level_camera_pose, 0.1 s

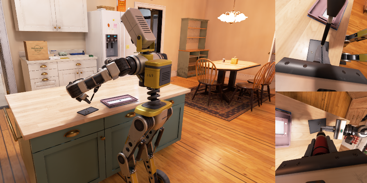R -316 414 1504, -37 82 -44, -30 -55 -78, 35. L -382 542 1425, 43 73 52, 77 0 -64, 2. Base. Camera 620, 1 30 95, 100 -2 0
R421604626463582456470445422035 L404636606543573552577500436002 B500500500

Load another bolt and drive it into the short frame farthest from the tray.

R421603626464582456463444426000 L405636607543573552577500436000
